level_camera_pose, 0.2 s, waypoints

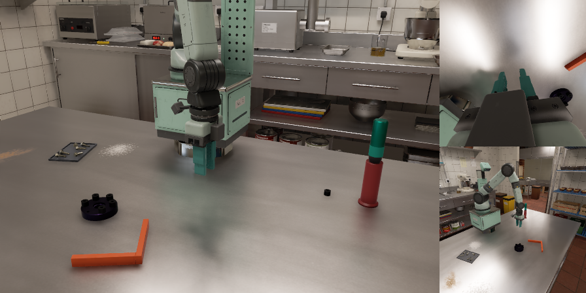R -36 386 859, -1 100 0, -49 0 -87, 30. Camera 480, 0 36 93, 100 0 0
R491597465499600500451500413030

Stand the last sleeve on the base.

R505597466500600500452500412030
